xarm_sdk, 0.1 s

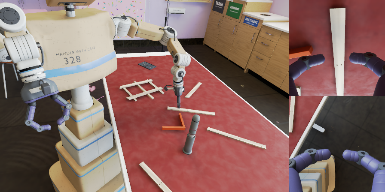R 400 -292 349, 42 -1 -91, -6 -100 -2, 18, tips 0 -18 130, 0 17 131. L 368 467 42, 14 10 -98, -59 80 0, 39, tips 0 28 131, 0 -27 131. Base. Camera 864 -426 758, -55 62 -56, 72 69 6
right.set_servo_cartesian([400.2, -291.7, 348.9, -178.6, -25.1, -4.0])
right.set_gripper_position(123)
right.move_thumb(0.0, -17.8, 129.9)
right.move_index(0.0, 17.0, 130.5)
left.set_servo_cartesian([368.0, 466.8, 42.3, -179.9, 10.2, -143.5])
left.set_gripper_position(260)
left.move_thumb(0.0, 28.1, 130.5)
left.move_index(0.0, -27.1, 130.6)
base.move(0.0, 0.0, 0.0)

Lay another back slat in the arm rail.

right.set_servo_cartesian([400.6, -291.4, 348.8, -178.6, -25.0, -4.0])
right.set_gripper_position(122)
right.move_thumb(0.0, -17.3, 129.6)
right.move_index(0.0, 17.7, 130.5)
left.set_servo_cartesian([403.1, 492.9, 52.3, -180.1, 5.2, -143.5])
left.set_gripper_position(261)
left.move_index(0.0, -27.8, 130.4)
base.move(0.1, -0.1, 0.0)
